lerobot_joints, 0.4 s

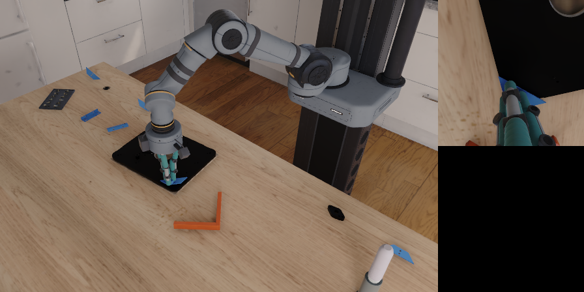R joints -6 35 54 84 -12 48 11, 599 -190 808, 0 0 -100, -79 -62 0, 10. Torso joints 736. Base. Camera 1124 508 1651, -56 -52 -64, -68 74 0
{"j1.pos": -6.2, "j2.pos": 34.6, "j3.pos": 54.0, "j4.pos": 84.3, "j5.pos": -12.5, "j6.pos": 48.3, "j7.pos": 10.9, "grip.pos": 8, "t1.pos": 736.0, "forward.pos": 0.0, "left.pos": 0.0, "turn_left.pos": 0.0}

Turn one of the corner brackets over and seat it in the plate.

{"j1.pos": -5.4, "j2.pos": 36.0, "j3.pos": 53.8, "j4.pos": 86.3, "j5.pos": -5.7, "j6.pos": 45.6, "j7.pos": 5.3, "grip.pos": 6, "t1.pos": 736.0, "forward.pos": 0.0, "left.pos": 0.0, "turn_left.pos": 0.0}
